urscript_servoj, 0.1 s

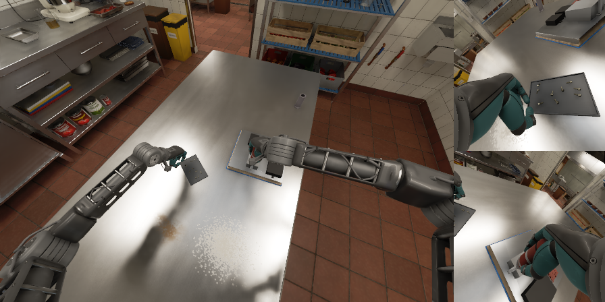R joints 87 45 -100 112 51 -61 67, 546 -114 918, -2 0 -100, 98 21 -2, 27, tips 15 26 124, 24 67 125, 6 68 125, -11 43 56. L joints 34 45 -45 94 52 -59 5, 574 239 795, -8 4 -100, -88 47 8, 2, tips 18 -35 107, 18 -59 108, 7 -44 74, -10 -40 66. Torso joints 327. Base. Head 1 58. Camera 228 1 1477, 52 1 -85, 1 -100 0
servoj([1.5197, 0.7872, -1.7465, 1.9461, 0.8875, -1.0717, 1.1637]) # right
rq_move(184) # right
set_thumb([0.015, 0.026, 0.124]) # right
set_index([0.024, 0.067, 0.125]) # right
set_middle([0.006, 0.068, 0.125]) # right
set_ring([-0.011, 0.043, 0.056]) # right
servoj([0.5893, 0.7877, -0.7812, 1.6324, 0.8994, -1.0280, 0.0879]) # left
rq_move(250) # left
set_thumb([0.018, -0.035, 0.107]) # left
set_index([0.018, -0.059, 0.108]) # left
set_middle([0.007, -0.044, 0.074]) # left
set_ring([-0.010, -0.040, 0.066]) # left
set_torso([0.327])
set_base([0.000, 0.000, 0.0000])
set_head([0.0121, 1.0200])

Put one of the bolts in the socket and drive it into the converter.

servoj([1.5132, 0.7890, -1.7507, 1.9470, 0.8781, -1.0680, 1.1681]) # right
rq_move(224) # right
set_thumb([0.018, 0.057, 0.112]) # right
set_index([0.022, 0.052, 0.120]) # right
set_middle([0.006, 0.053, 0.120]) # right
servoj([0.5889, 0.7885, -0.7809, 1.6339, 0.8995, -1.0286, 0.0885]) # left
set_thumb([0.017, -0.035, 0.106]) # left
set_index([0.018, -0.060, 0.108]) # left
set_middle([0.007, -0.044, 0.075]) # left
set_base([0.000, 0.000, 0.0001])
set_head([0.0133, 1.0204])
